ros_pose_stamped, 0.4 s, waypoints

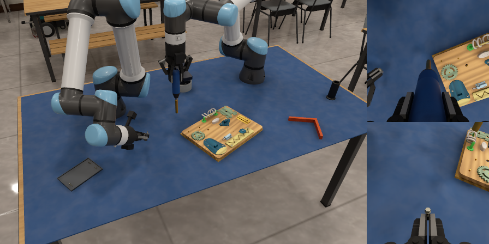R 399 -348 83, -42 70 -58, 76 62 21, 2. L 356 -184 309, 0 1 -100, 5 100 1, 32. Camera 1337 -579 925, -71 31 -63, 40 92 1
right_pose: {position: {x: 0.3994, y: -0.3476, z: 0.0828}, orientation: {x: -0.337, y: -0.823, z: -0.275, w: 0.365}}
right_gripper: {position: 0.0020}
left_pose: {position: {x: 0.3559, y: -0.1843, z: 0.3086}, orientation: {x: -0.026, y: -1.000, z: -0.003, w: 0.001}}
left_gripper: {position: 0.0321}

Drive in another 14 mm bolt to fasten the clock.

right_pose: {position: {x: 0.3801, y: -0.2876, z: 0.0832}, orientation: {x: -0.431, y: -0.726, z: -0.309, w: 0.439}}
right_gripper: {position: 0.0000}
left_pose: {position: {x: 0.3545, y: -0.2176, z: 0.2935}, orientation: {x: -0.103, y: -0.995, z: 0.000, w: 0.001}}
left_gripper: {position: 0.0000}
